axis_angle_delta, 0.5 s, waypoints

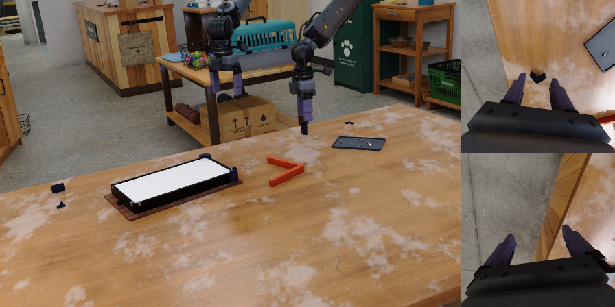R 157 -185 151, 0 0 -100, -42 91 0, 94. L -40 0 67, -1 0 -100, 23 97 0, 50. Base. Camera 800 1498 583, -33 -88 -35, -92 38 -10

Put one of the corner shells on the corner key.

right position: 0.0 0.0 0.0
left position: 0.1 -0.1 -2.2
